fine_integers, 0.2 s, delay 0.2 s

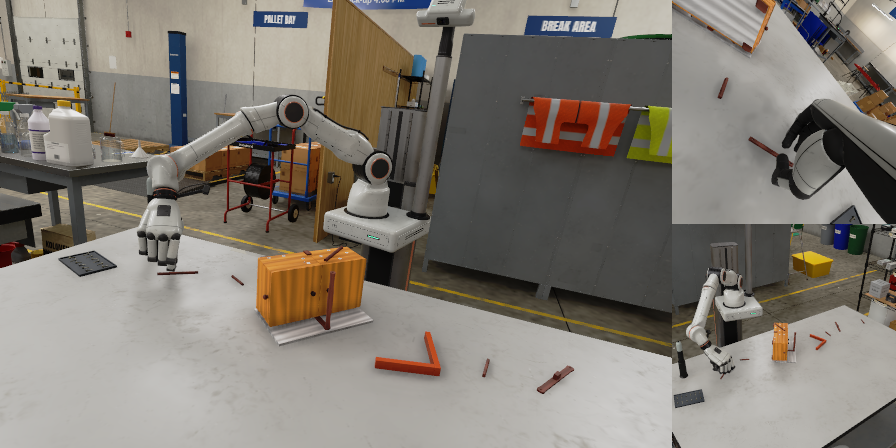R 699 -255 20, 1 -1 -100, 61 79 0, 3, tips 25 49 155, 25 85 157, 9 62 105, -14 57 94, -30 56 84. Base. Camera 1276 663 503, -80 -52 -30, -57 82 10
69891,-25479,1954,10179,29630,-104,301,2458,4913,15474,2538,8475,15694,916,6214,10479,-1395,5714,9385,-3016,5587,8443,0,0,0

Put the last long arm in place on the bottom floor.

68530,-24388,323,10177,29696,-65,268,2421,4889,15482,2488,8441,15713,910,6231,10509,-1398,5713,9395,-2953,5569,8419,-9,1,0
